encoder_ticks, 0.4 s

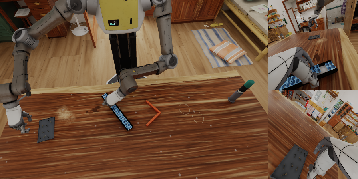R joints 18 68 -26 86 65 -44 9, 629 -589 96, 0 0 -100, 100 9 0, 24, tips 15 23 122, 17 79 123, 7 47 80, -11 44 71. L joints 34 15 -54 101 47 -61 18, 500 -131 51, -29 -22 -93, -56 83 -3, 11, tips 17 -32 122, 18 -70 124, 7 -47 72, -11 -45 64. Torso joints 764. Base. Camera 975 4 869, -56 4 -83, 10 99 -2
2251,2824,1750,3031,2787,1544,2147,24,15,23,122,17,79,123,7,47,80,-11,44,71,2431,2218,1429,3193,2581,1348,2251,11,17,-32,122,18,-70,124,7,-47,72,-11,-45,64,764,0,0,2048

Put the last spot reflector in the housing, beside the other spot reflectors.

2251,2824,1750,3031,2787,1544,2147,24,15,23,122,17,79,123,7,47,80,-11,43,71,2425,2217,1427,3185,2579,1360,2244,0,16,-36,121,18,-66,122,7,-47,72,-11,-44,64,764,0,0,2048
